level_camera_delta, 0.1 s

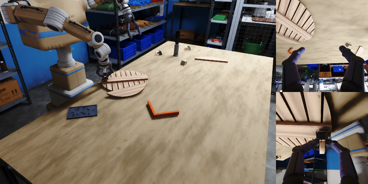R -213 548 1126, -9 86 50, -98 -1 -17, 13, tips 0 -14 145, 0 16 146. L -18 346 1342, 36 91 -22, 52 0 85, 99, tips 0 58 146, 0 -58 147. Base. Camera 606, 0 51 86, 100 0 0

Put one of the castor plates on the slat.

R501503501501500500487t500521489i500468483 L500500500500500500501t500500500i500500500
